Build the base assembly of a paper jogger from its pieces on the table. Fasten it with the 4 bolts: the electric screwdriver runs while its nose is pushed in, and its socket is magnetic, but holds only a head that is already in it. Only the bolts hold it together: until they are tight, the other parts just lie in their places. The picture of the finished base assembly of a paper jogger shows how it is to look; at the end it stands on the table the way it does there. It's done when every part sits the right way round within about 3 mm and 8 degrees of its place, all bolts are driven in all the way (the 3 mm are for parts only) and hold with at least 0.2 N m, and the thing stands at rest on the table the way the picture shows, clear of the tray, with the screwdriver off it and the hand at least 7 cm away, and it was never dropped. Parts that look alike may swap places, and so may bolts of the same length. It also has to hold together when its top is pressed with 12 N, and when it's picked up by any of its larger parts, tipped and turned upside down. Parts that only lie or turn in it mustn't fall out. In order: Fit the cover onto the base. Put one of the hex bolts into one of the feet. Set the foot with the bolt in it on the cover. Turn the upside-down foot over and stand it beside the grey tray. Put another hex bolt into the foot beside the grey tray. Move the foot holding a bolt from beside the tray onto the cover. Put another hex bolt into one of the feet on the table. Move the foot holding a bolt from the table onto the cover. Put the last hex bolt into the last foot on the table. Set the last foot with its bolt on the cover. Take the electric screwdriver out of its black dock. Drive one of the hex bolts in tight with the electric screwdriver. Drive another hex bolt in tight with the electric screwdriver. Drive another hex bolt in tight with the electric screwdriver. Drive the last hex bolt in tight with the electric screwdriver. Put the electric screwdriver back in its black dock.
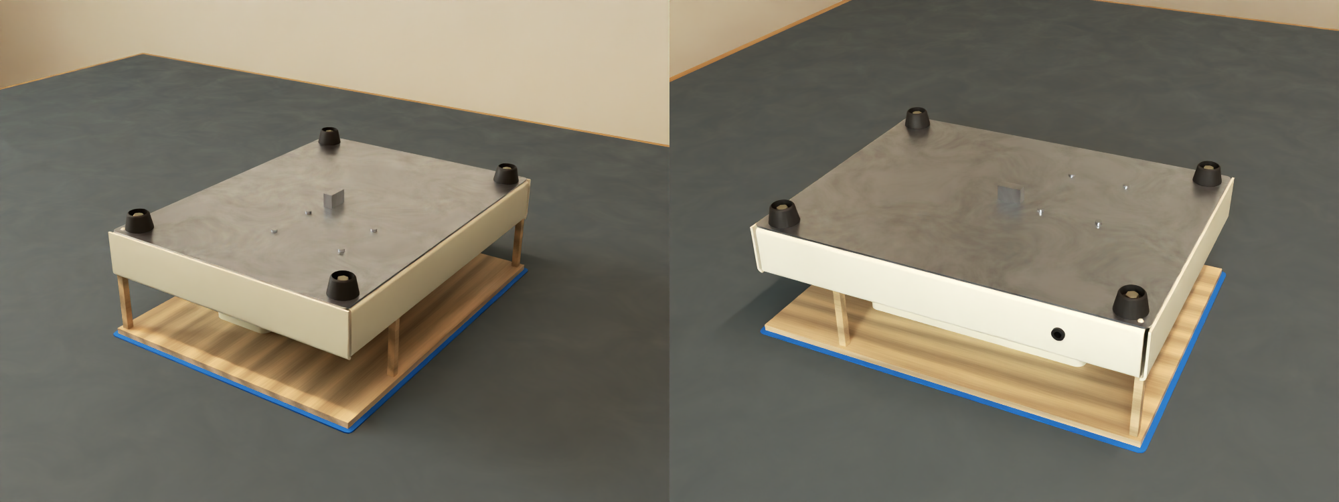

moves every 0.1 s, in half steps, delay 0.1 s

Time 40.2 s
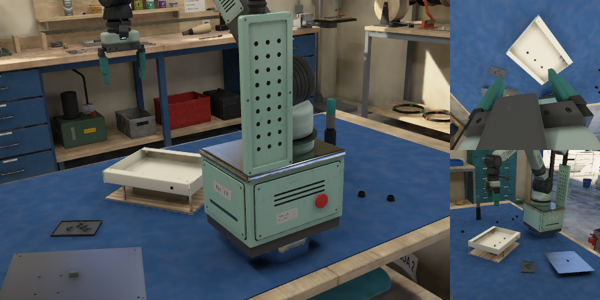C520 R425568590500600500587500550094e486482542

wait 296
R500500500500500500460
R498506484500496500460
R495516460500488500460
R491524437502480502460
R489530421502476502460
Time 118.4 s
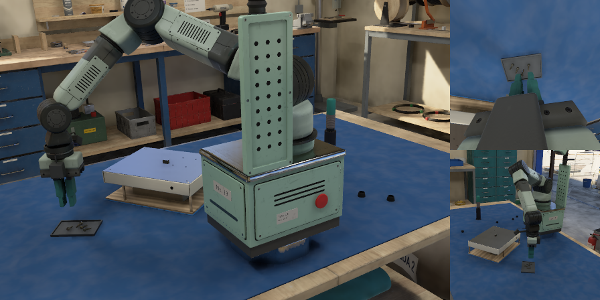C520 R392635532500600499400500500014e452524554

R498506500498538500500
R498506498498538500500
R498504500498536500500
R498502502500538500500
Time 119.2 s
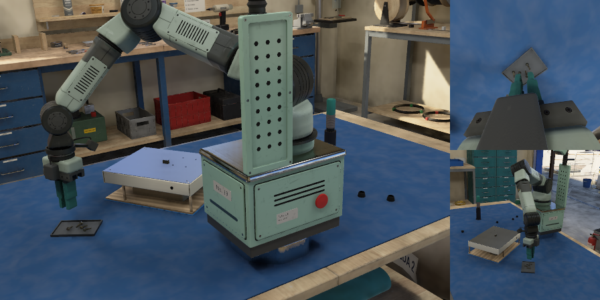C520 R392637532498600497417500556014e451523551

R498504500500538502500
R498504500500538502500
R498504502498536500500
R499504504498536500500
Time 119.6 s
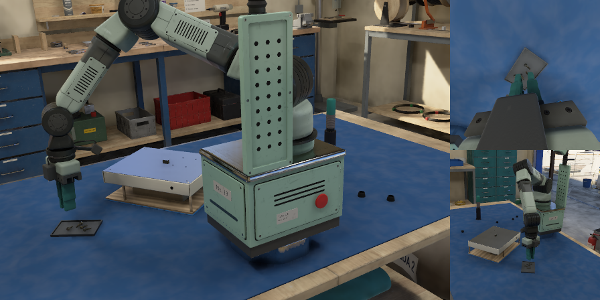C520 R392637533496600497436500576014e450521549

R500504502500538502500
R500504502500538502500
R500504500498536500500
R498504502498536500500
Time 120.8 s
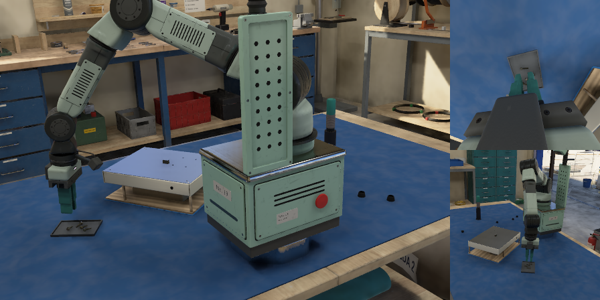C520 R391640534492600501514500599014e448519539

R498504502500536502500
R500504502500536502500
R500504502500538502500
R500504502500538500500
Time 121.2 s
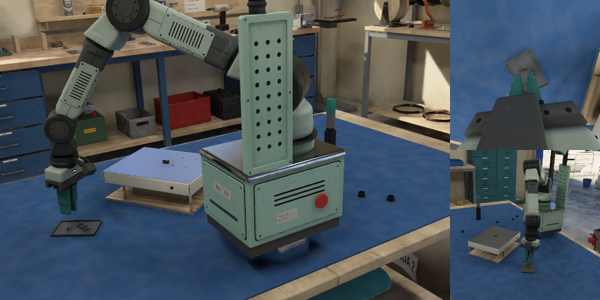C520 R391641535492600503537500593014e446518535

R500504502502536500500
R501506504502536502500
R498504502500536502500
R501504504500538500500
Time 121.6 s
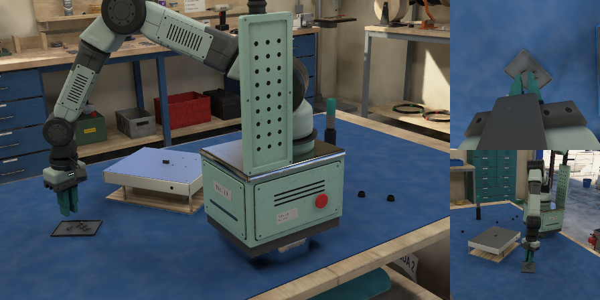C520 R391642535492599506561500579014e445518530

R498504502502536500500
R498504502502536502500
R500504500500538502500
R500504502500538500500
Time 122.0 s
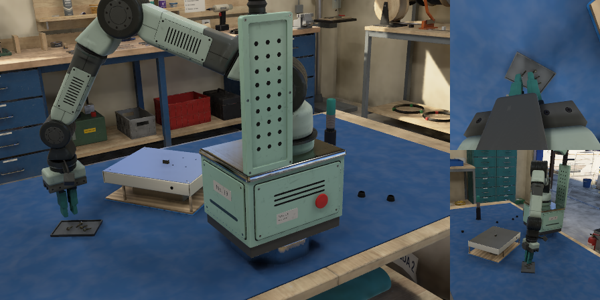C520 R391643536494599509583500556014e444519525

R500504502502536500500
R500504502502536500500
R500504502502538502500
R500504502502538502500
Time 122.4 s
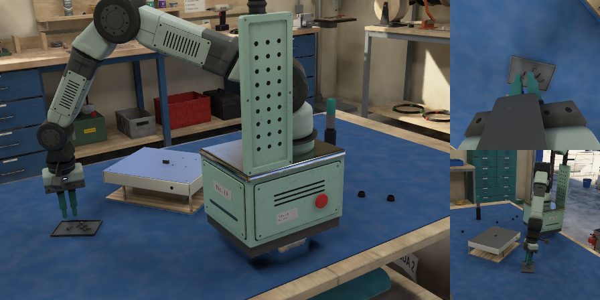C520 R391644536496599511595500531014e442521521

R500504500502536500500
R500504502502536500500
R500504502500538500500
R500502502500536500500
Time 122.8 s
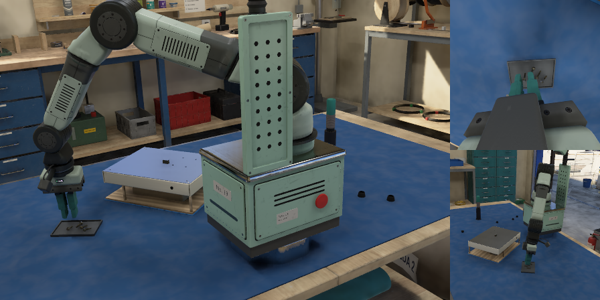C520 R391645536499599513600500504014e441523516

R500502502502534500500
R500502502502530500500
R500502502502526500500
R500502502500518500500
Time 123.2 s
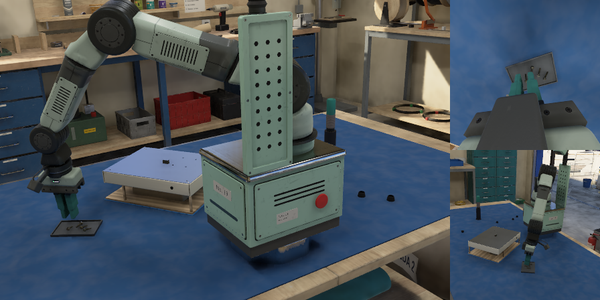C520 R391645537502599513598500481014e440525514

R500502502500510500500
R500500502
hold
hold
hold
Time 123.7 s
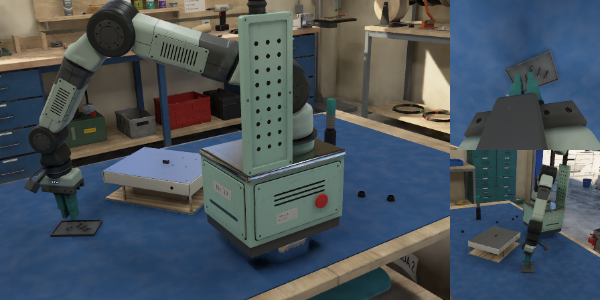C520 R391645537504599513596500473014e440525513

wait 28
R500502500506500499500
R500502500514500496500
R500504498521500493500
R500504498525500492500
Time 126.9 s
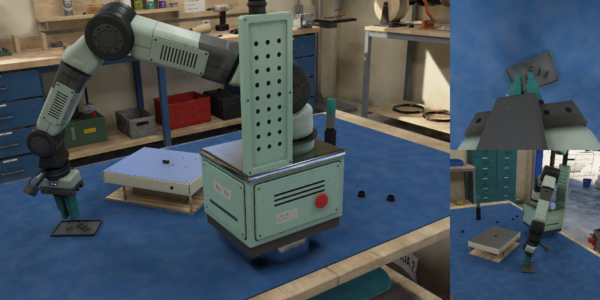C520 R391646537505598518596500473014e439527509

R499504496525500492500
R497502496523500493500
R497502496523498493500
R497502496524498495500
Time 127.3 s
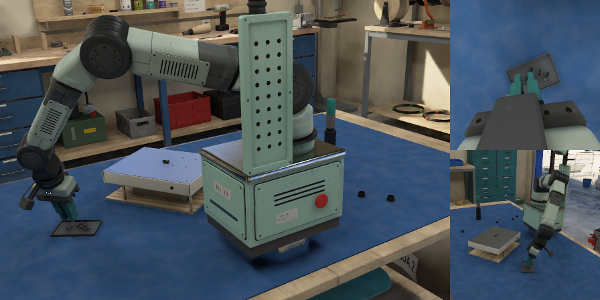C520 R391646536511592537596500473014e438533497

R497504496524500495500
R497502494521500493500
R499504494521500493500
R499504496521500493500
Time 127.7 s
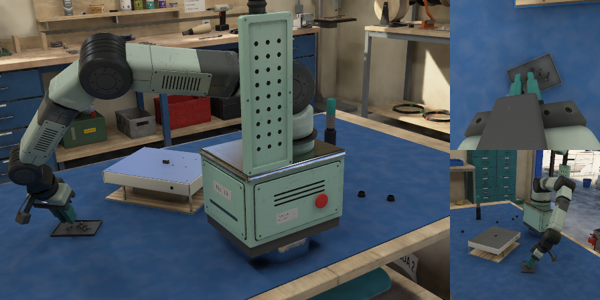C520 R390647535514585551596500473014e439541487

R500504498522500495500
R501502496522498495500
R501502494523498493500
R499504496523500493500
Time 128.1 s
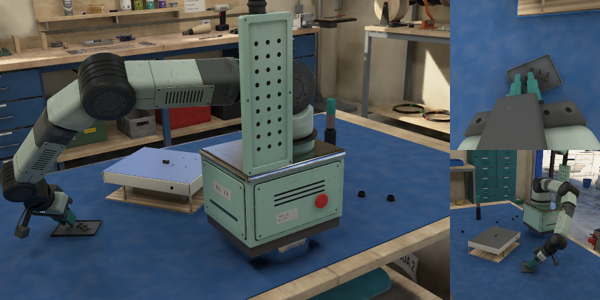C520 R390647535517576563596500474014e439549480

R500506498520500495500
R500506498516500496500
R500508500
R500510500
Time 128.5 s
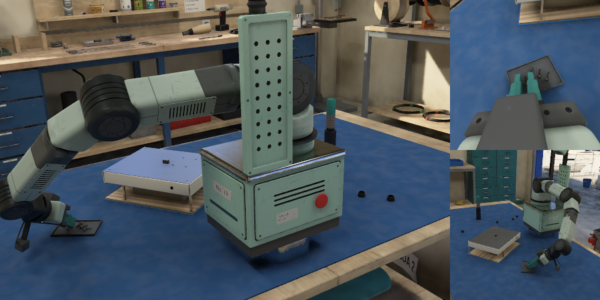C520 R390649534520565574597500474014e440559476

R500510500
R498510500
R500508500
hold
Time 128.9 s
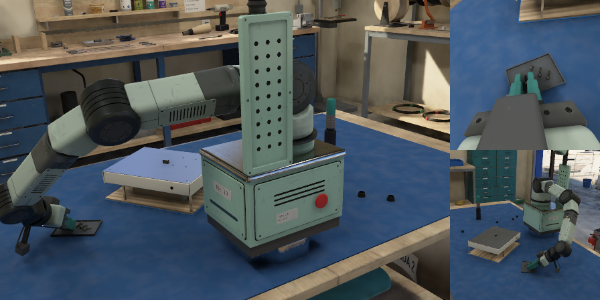C520 R390650534520564574597500474014e440561477

R502500500
hold
R500500500
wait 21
R500500500500500500486
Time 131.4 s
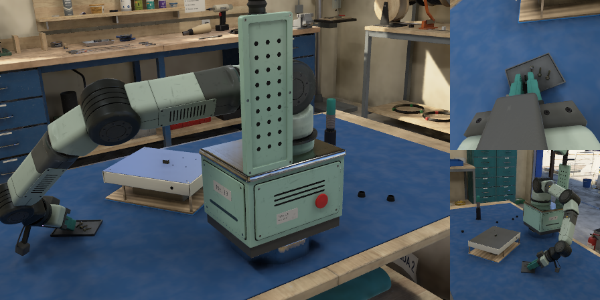C520 R390650534520565574596500474014e440561477

hold
hold
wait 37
R500482502
R503458506498502500500
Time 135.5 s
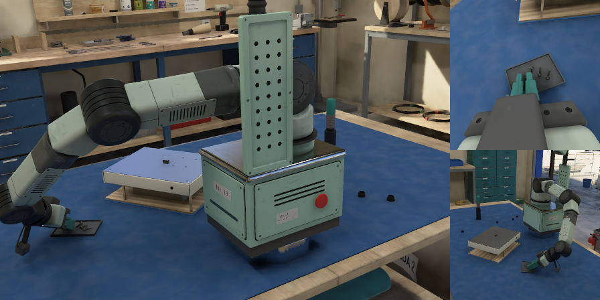C520 R390650534520565574596500474008e440561477

R516440516492504503500
R539438533486508504500
R557442545482512504500
R568450553481514507500
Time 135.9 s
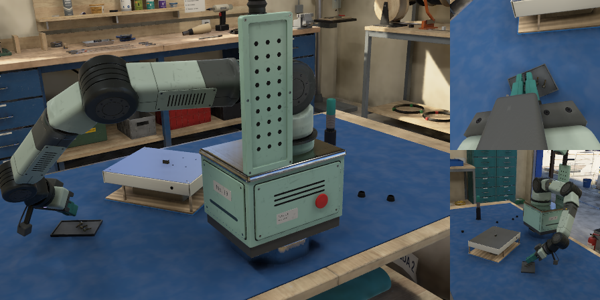C520 R393641536520568571596500472008e441547476

R570458557483512506500
R571456561483512506500
R575458562483512506500
R581464563481512509500
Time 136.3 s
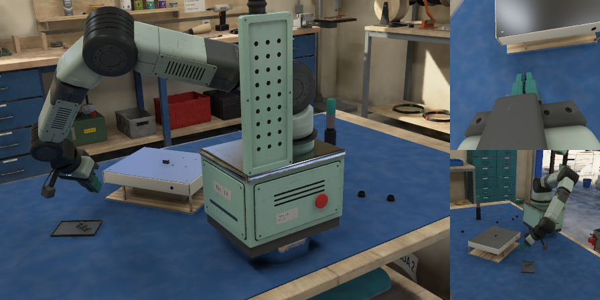C520 R409630550523578558593500463008e444526484

R581470562481512509500
R577470562483512508500
R577470560483512508500
R577472558483512508500
